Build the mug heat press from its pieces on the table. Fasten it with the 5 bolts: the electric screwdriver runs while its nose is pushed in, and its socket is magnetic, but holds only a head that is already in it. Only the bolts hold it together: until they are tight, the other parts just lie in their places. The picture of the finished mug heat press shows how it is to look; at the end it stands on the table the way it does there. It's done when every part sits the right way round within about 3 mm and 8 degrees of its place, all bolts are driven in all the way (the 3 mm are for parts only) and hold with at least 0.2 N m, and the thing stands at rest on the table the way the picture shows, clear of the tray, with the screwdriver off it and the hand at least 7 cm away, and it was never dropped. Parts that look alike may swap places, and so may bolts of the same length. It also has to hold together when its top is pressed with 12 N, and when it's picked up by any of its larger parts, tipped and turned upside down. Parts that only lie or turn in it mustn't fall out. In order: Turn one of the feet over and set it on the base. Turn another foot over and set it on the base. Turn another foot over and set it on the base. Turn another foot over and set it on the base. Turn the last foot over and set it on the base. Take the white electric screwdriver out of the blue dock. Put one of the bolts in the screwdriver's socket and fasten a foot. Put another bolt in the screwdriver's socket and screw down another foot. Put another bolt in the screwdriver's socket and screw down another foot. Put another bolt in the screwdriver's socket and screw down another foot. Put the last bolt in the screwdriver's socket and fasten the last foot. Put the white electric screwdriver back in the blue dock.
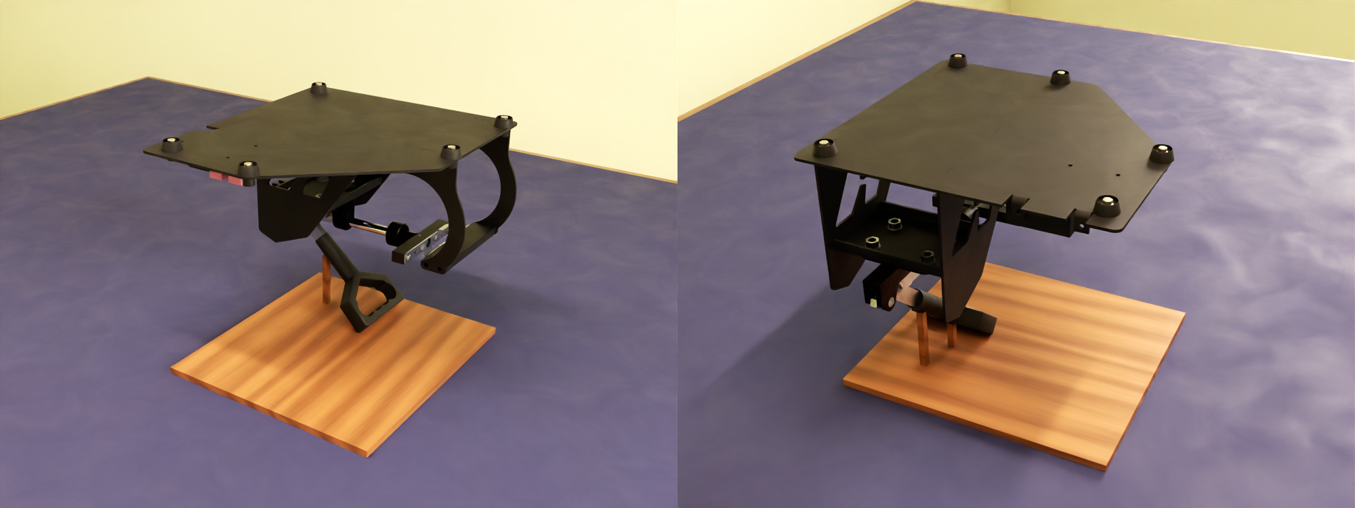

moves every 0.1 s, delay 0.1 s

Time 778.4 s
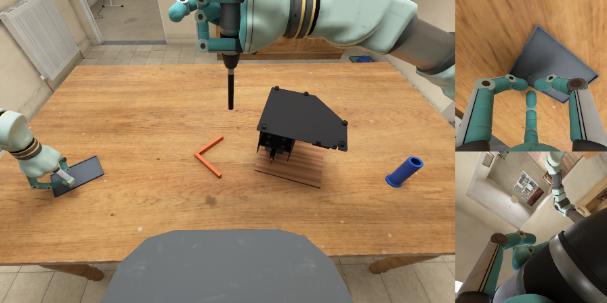C551 R481526329400501500501516401002t500500636i496497582m514484579e604548310 L373643336500600500485500599012t500514633i513493632m488493632e363553273

Ri512521440m465519442 L499502498t500495500i496502500
Ri513521441m465518442 L498504499t500495500i495502500m504502500
Ri512521440m466518439 L498504499t500495500i496502500m504502500
Ri513521441m463518441 L498504499t500496500i496503500m504502500
Ri512521440m466518439 L498505498t500498498i498502498m502502498
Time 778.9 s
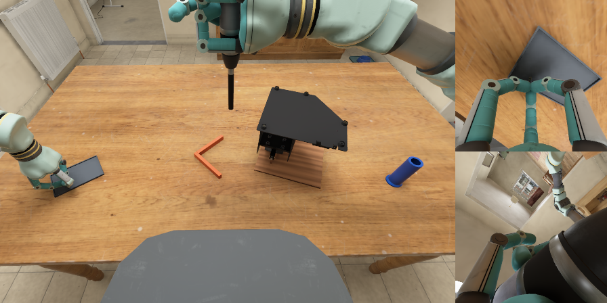C551 R481526329400501500501516401002t500500636i496497582m514484579e604548310 L372645336500600500485500599000t500507634i507495634m493495633e363553273

Ri513521441m465518442 L498505498t500495497i494504496m505504496
Ri512521440m465519442 L498504498t500493495i491505493m508505494
Ri513521441m465518442 L499504499m508505494
Ri512521440m466518439 L499503500t500493495i491506493
Ri513521441m463519442 L500503500
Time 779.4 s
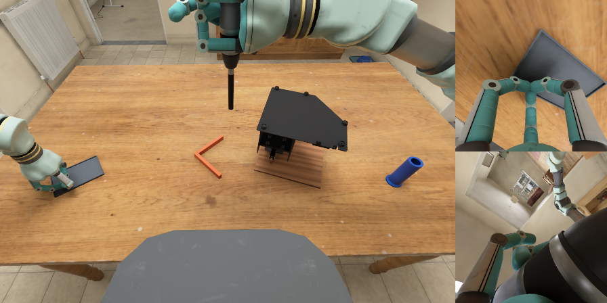C551 R481526329400501500501516401002t500500636i496497582m514484579e604548310 L371648336500600500485500599000t500506633i507495634m494496633e363555274

Ri512521440m466518439
Ri513521441m465518442 L501501499
Ri512521440m465519442 L501498499t500494496i492505495m506504496
Ri513521441m465518442 Lt500495497i494504496m505503497
Ri512521440m466518439
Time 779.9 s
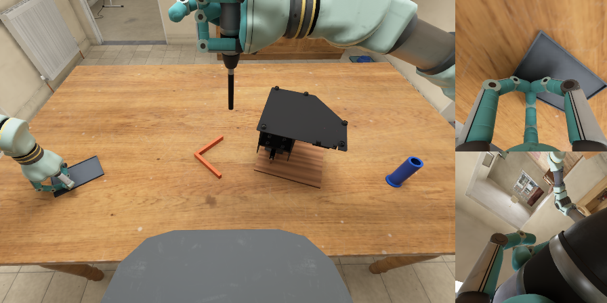C551 R481526329400501500500516401002t500500636i496497582m514484579e604548310 L371648336500600500485500599000t500506634i507496634m494496633e363555274

Ri513521441m463519442 Li494504495
Ri512521440m466518439
Ri513521441m465518442
Ri512521440m464518441
Ri513521441m465518442
